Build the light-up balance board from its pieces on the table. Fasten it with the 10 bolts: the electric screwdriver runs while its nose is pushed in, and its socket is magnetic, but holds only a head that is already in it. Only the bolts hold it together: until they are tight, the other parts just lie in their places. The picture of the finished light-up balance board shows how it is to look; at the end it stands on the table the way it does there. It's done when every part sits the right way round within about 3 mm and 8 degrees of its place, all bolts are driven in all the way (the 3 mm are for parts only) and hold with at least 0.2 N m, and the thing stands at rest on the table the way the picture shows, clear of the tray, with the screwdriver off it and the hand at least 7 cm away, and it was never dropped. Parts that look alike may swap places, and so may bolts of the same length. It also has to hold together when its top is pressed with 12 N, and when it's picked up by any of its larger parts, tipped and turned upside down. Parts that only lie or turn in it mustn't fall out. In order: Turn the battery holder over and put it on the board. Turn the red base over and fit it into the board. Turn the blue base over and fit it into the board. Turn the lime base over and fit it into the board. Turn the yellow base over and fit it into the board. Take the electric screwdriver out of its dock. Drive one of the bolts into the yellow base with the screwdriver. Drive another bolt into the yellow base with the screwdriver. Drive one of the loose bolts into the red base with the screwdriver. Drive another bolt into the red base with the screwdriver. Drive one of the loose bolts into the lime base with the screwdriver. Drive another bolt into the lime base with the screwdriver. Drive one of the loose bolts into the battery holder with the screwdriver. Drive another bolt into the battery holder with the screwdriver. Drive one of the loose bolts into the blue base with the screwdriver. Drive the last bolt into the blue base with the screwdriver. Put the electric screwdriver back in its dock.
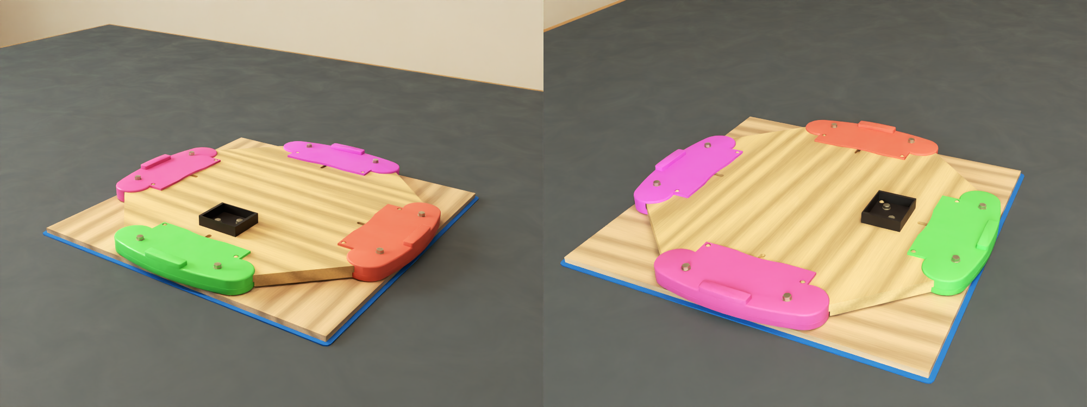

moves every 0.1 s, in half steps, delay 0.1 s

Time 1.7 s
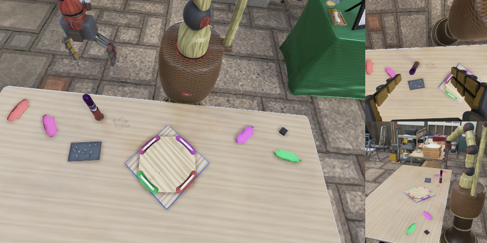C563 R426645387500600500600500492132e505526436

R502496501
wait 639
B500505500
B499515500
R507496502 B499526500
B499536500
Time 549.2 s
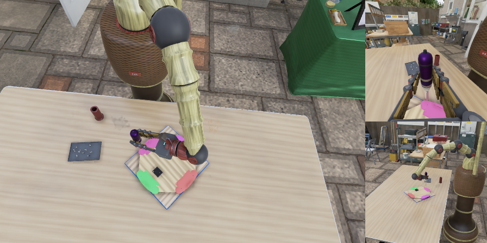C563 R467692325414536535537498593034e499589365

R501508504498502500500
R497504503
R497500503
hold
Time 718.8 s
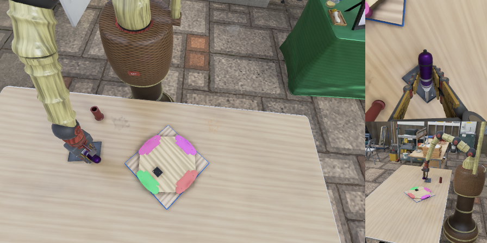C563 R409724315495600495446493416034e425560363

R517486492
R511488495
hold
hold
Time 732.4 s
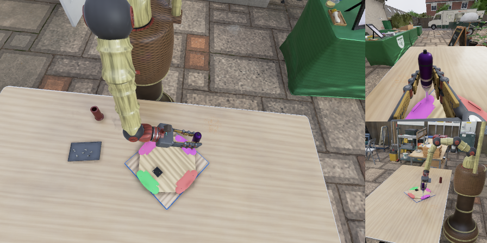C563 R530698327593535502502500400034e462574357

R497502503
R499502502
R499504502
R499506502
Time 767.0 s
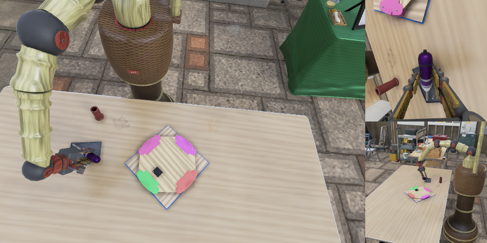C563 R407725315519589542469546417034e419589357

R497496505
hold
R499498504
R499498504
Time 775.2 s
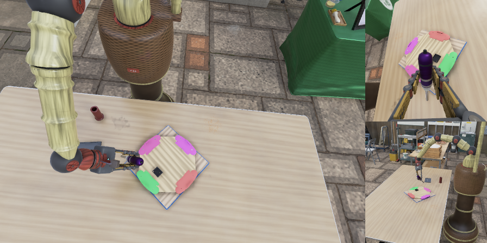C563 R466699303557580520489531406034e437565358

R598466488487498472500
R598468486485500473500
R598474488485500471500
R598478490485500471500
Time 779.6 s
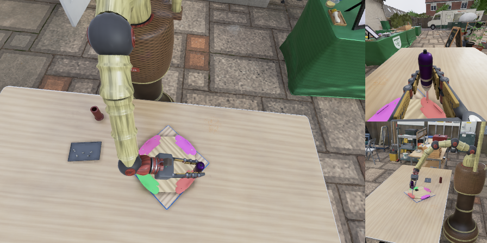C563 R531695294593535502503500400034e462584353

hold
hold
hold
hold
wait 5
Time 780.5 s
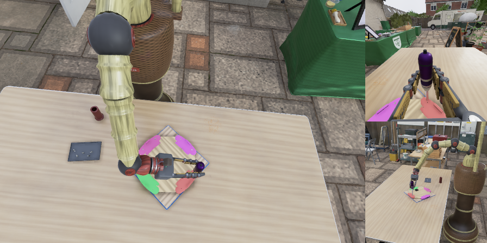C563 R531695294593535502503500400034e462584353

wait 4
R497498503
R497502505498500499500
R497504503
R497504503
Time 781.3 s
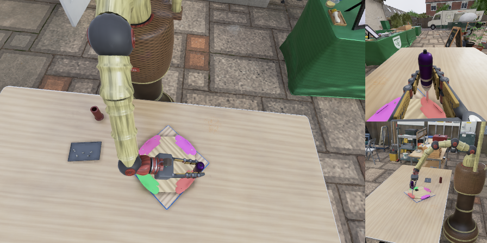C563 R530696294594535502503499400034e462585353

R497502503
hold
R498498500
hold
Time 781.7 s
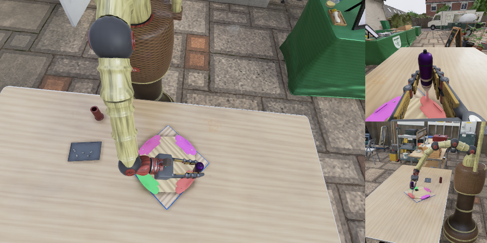C563 R530697294594535502503499400034e462586353

R499498502
R499496504
R497496505
R495496505
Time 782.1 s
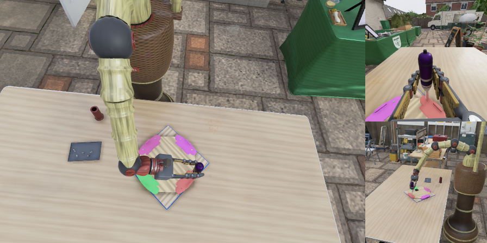C563 R530698294594535502503499400034e462587353

R497496503
R499498502
hold
hold
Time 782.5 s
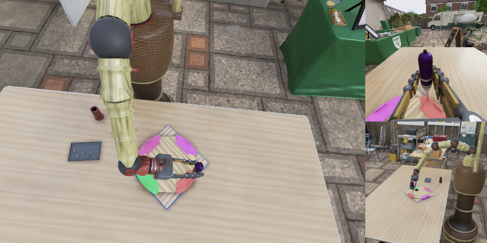C563 R530698294594535502503499400034e461587353

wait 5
R499496502
R499494502
R497494505
hold
hold
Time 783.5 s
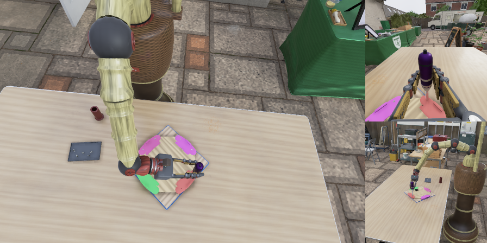C563 R530698294594535502503499400034e462587353

R496492501500500500500
R498494500
R500494502
R501496504
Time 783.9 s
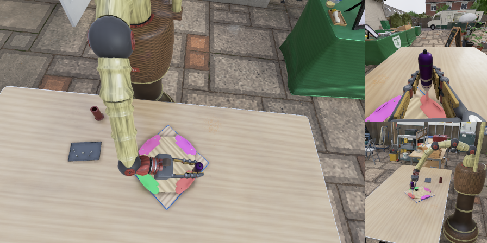C563 R530698294594535502502499400034e461587353

R499496502
R497496503
hold
hold
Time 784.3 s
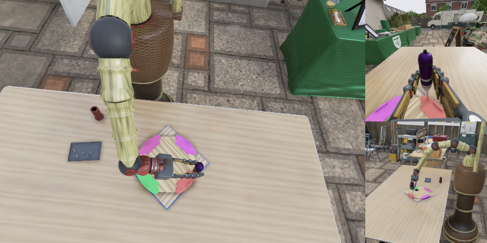C563 R530698294594535502502499400034e462587353

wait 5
R499496502
R499498502
R499502502
R498502500
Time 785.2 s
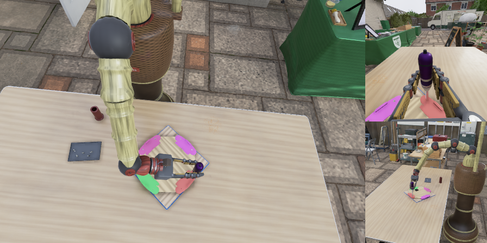C563 R530698294594535502503499400034e462587353

R498502500
R499504502
R499506502
hold
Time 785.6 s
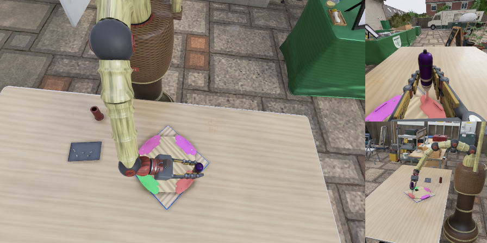C563 R530699294594535502503500400034e462589353

hold
hold
hold
R501502504
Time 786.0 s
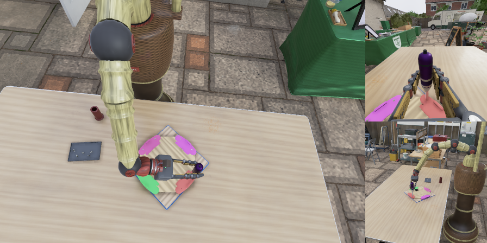C563 R530700294594535502503500400034e462589353

hold
hold
hold
hold
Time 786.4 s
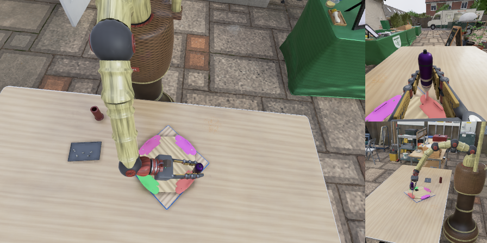C563 R530700294593535502503500400034e462589353

hold
R499502502
hold
hold
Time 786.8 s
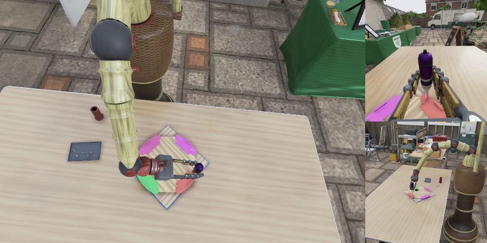C563 R530700293593535503503500400034e462589353

R499502502
hold
hold
R499502504
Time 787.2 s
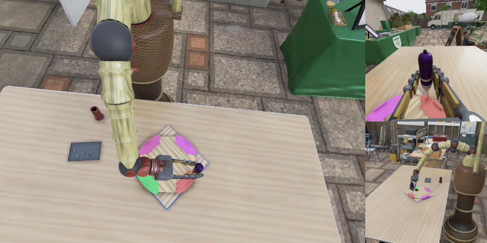C563 R530700293594535503503500400034e462590353

hold
R499502502
R499502502
hold
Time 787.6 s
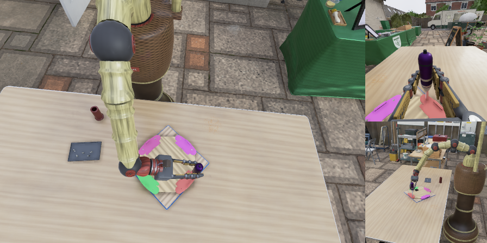C563 R530700293594535503503500400034e462590353

hold
hold
hold
R499502504
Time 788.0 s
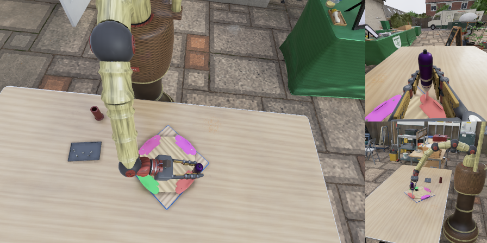C563 R530700293594535503503500400034e462590353

hold
R500502502
R500502502
hold
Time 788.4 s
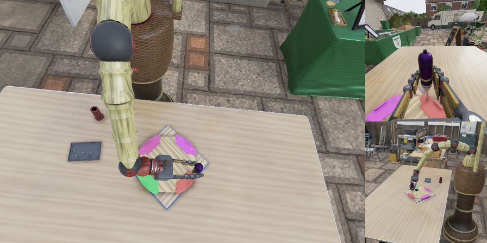C563 R530700293594535503503500400034e462590353

hold
hold
hold
hold
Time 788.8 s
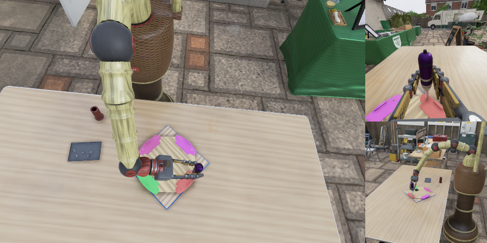C563 R530700293593535503503500400034e462590353

hold
R499502502
R499502502
hold
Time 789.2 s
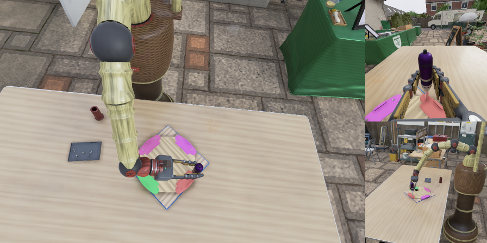C563 R530701294594535503503500400034e462590353

hold
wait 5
R499500504
R499496504
R499492502
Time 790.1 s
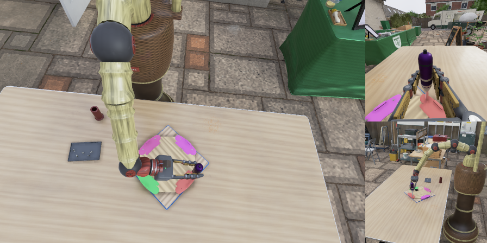C563 R530701294594535503503500400034e462590353

R499488502
R497484503
R496476501
R496468501
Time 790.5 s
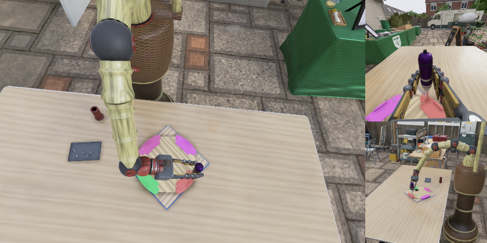C563 R530700294593536502502500400034e462588353

R497468503
R500478506
R501480504
hold
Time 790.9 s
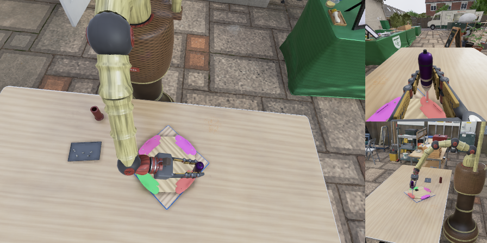C563 R530695294594535502502499400034e461584353

R498490500
hold
hold
hold
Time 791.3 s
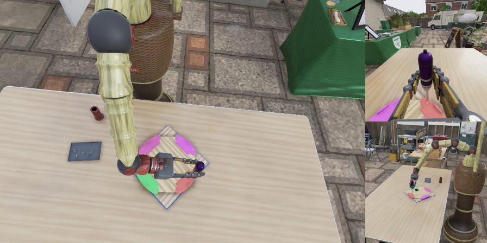C563 R530693293594535502502499400034e462583354

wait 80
R493494504
R485496506
R469494508
R448494513
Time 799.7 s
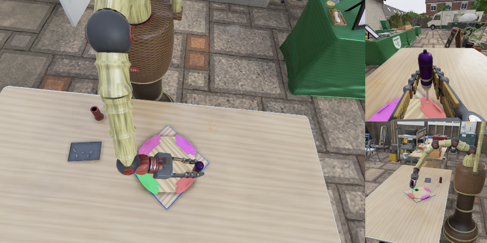C563 R529694294594535502502499400034e461583354

R426490518
R406490521
R396490522
R390494523
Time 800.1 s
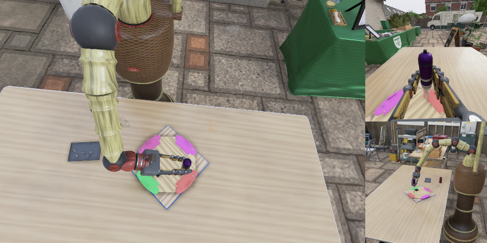C563 R515693297594535501502499400034e452580354

R390492523
R390492521500496500500
R392494523
R394496522
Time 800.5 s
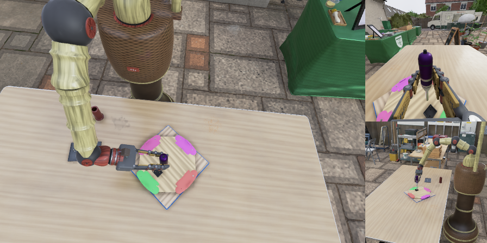C563 R492692301594535502503499400034e437579356

R395496524
R397496524
R397496526
R397496526
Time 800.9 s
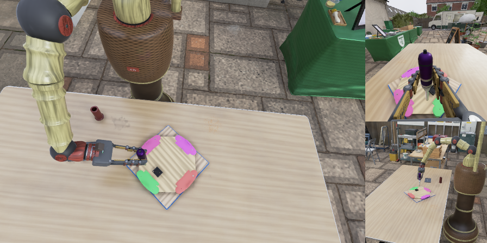C563 R467692306594535503503499400034e419580361

R395498526502498500500
R397498526
R397498524
R394498522
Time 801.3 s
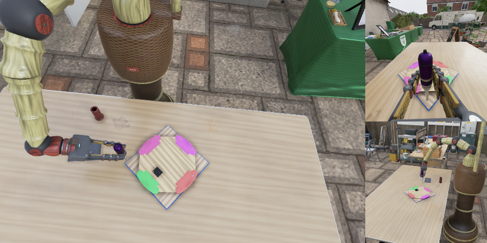C563 R445692312594535504504500400034e406583365

R395500524
R397500524
R399500523500498500500
R401500523
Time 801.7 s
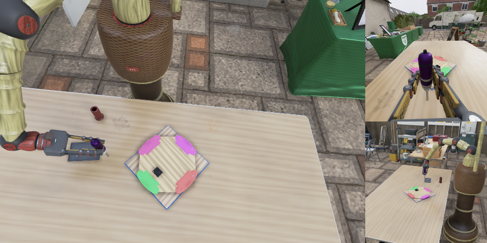C563 R422693316594535504504500400034e393589371

R404502522
R412506520
R428510518
R450514514
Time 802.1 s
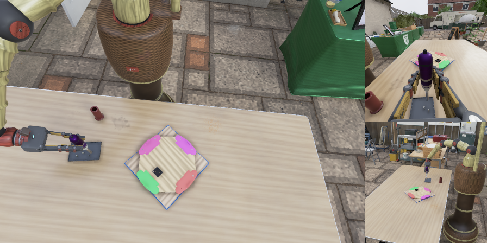C563 R404694320594535504505500400034e386596376

R469516510
R489514505
R499508502
hold
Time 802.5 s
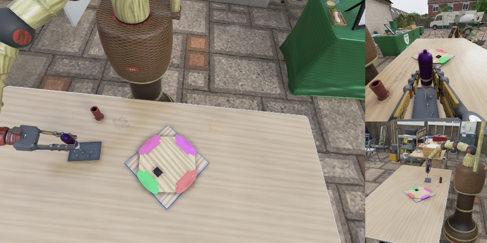C563 R396698322594535505505500400034e383604378

hold
hold
hold
hold
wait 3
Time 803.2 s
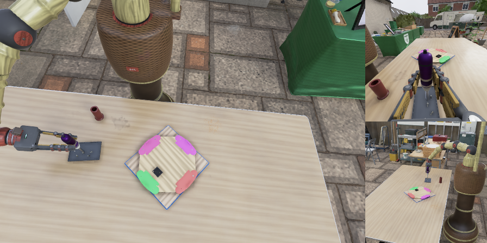C563 R396699322594535504505500400034e383605378

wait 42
R500498502
R499504502
R496508501498500500500
R494506501
R496504501
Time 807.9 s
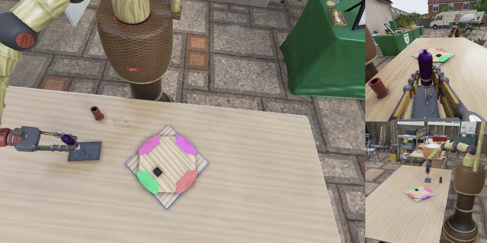C563 R395701321594535504505499400034e382608379

R499504504
R501504504
R503502503
R503500503
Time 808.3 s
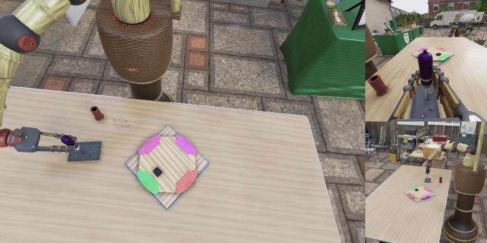C563 R394703321594535504505499400034e382610379

R503500503
R499500504500502502500
R496500507500506502500
R490500511500510502500
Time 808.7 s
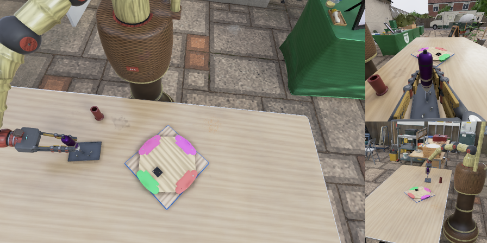C563 R394703322594535504505499400034e382610379

R487500516500512500500
R485498516500514502500
R485498516502514501500
R485498516502514501500
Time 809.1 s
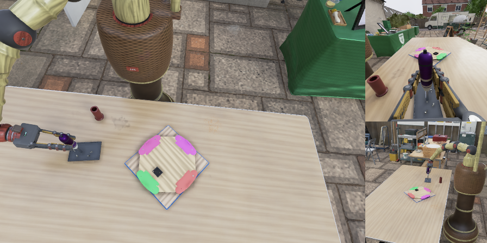C563 R390703324594535494494499400034e378606383

R487498516500512502500
R487498516500514502500
R487498516500514502500
R485498516500514502500
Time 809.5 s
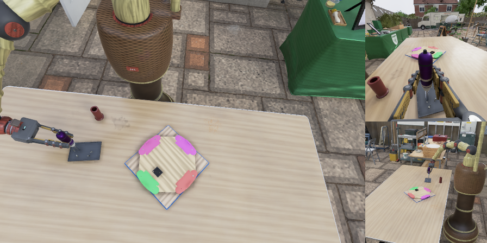C563 R387703326593535486486499401034e376602386

R485498516502514501500
R487498516502514501500
R487498514500512502500
R485498516500512500500
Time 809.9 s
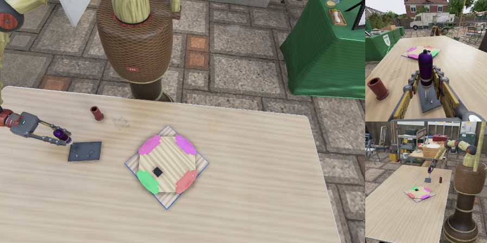C563 R384703329590535476474499403034e372598391

R485498514500514500500
R487498514500512502500
R490498511500510502500
R496498507502506501500
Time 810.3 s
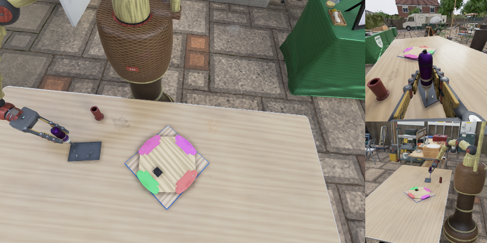C563 R380703331588535468466499406034e370596394

R501496504
R502494501
R503492503
R503488503
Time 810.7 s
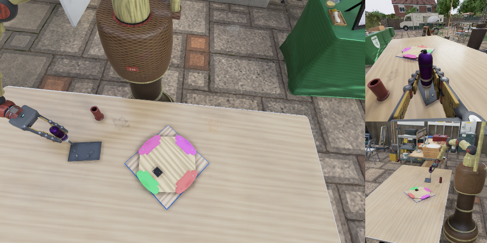C563 R380703332587535466464500407034e369594395

R503484503
R502482501
R504486499500498502500
R509490494503498505500
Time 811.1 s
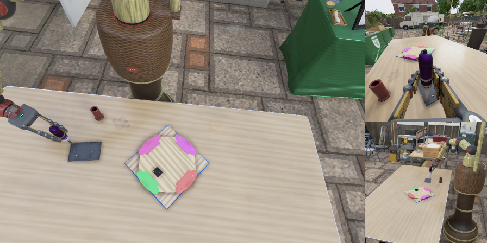C563 R380701332587536466464500407034e370592394

R516492488509496510500
R527494483515494517500
R535494477520492522500
R539496476523490525500
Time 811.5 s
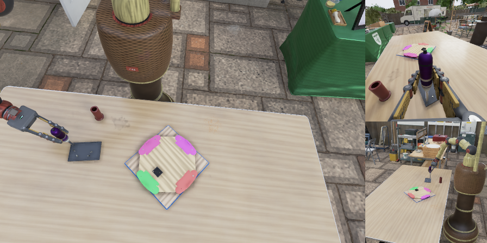C563 R384701329584546473467504406034e375584389

R537500476523490527500
R537504476523490527500
R537508476523490525500
R537510476523488525500
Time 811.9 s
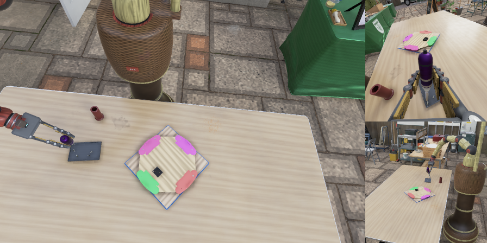C563 R391702324577563486471514405034e383577383

R536514479525488527500
R536516479523490527500
R536518479523490527500
R537522483523490527500
